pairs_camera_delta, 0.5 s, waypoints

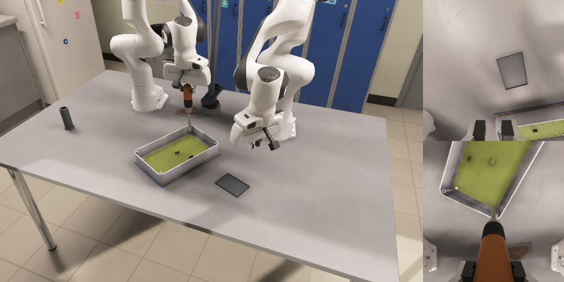R -101 -216 1333, 1 80 60, -93 -21 30, 36. L 154 11 1135, -7 76 64, -87 27 -41, 17. Camera 880, -1 -81 -59

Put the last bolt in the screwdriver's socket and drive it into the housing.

R: position x=+0 y=-1 z=-1 grip=-36 | L: position x=+21 y=+5 z=-12 rotation rx=-3.7 ry=+7.1 rz=+0.5
